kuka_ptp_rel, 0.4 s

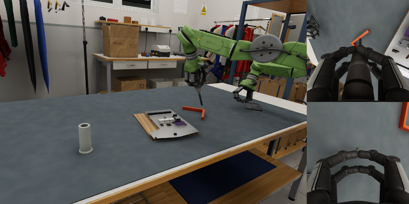R joints 0 6 57 26 64 -108 -21, 570 -77 57, 0 48 -88, 57 72 39, 0, tips 19 -6 130, 18 7 130, -18 6 130, -18 -5 130. L joints 25 13 74 16 82 -139 -53, 568 300 201, 8 -47 -88, -2 88 -47, 0, tips 22 4 141, 18 -10 144, -18 -9 143, -18 17 145. Torso joints 705. Base. Camera -129 990 404, 81 -50 -31, -51 -86 6

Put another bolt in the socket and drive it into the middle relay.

R: PTP_REL {A1 -3.06, A2 -0.63, A3 0.65, A4 -7.91, A5 5.64, A6 10.45, A7 28.83}
L: PTP_REL {A1 -2.67, A2 -7.78, A3 3.93, A4 -0.05, A5 6.75, A6 4.21, A7 0.92}
